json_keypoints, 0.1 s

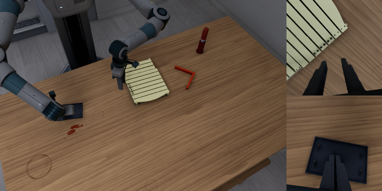R 601 -254 19, -48 14 -87, 28 96 0, 2. L 622 72 103, 1 0 -100, 77 -64 1, 36. Base. Camera 1363 -197 1133, -50 27 -82, 46 89 2
{"right": {"points": [658.8, -270.4, 123.2, 597.9, -264.4, 19.4, 604.0, -243.5, 19.4]}, "left": {"points": [621.4, 72.0, 223.1, 643.8, 54.0, 103.2, 600.6, 90.0, 102.9]}, "base": [0.0, 0.0, 0.000]}

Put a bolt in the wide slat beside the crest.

{"right": {"points": [658.2, -271.0, 128.0, 597.8, -263.9, 24.1, 603.3, -244.7, 24.2]}, "left": {"points": [592.7, 37.3, 240.9, 617.4, 25.5, 120.7, 567.1, 50.6, 121.1]}, "base": [0.0, 0.1, 0.000]}
